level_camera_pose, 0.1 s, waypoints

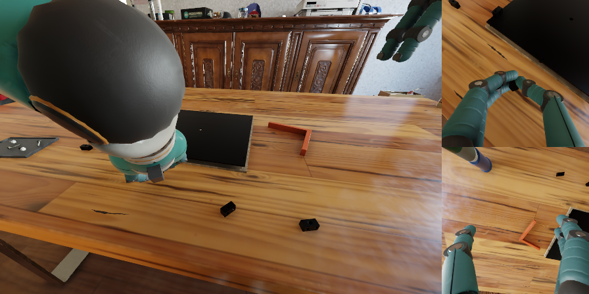R 304 3 248, 0 100 0, -100 0 -7, 126, tips 0 -75 146, 12 74 147, -12 74 147. L -118 197 232, -26 77 58, 91 0 41, 0, tips 0 8 146, 12 -4 145, -12 -13 148. Base. Camera 1001, 0 54 84, 100 0 0
R576501312500600500400500493126t500500500i500500500m500500500 L470549308474577558591500541000t500500500i500500500m500500500 B500500500

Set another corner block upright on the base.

L469553310464566566593527523000t500493497i500501500m500510497
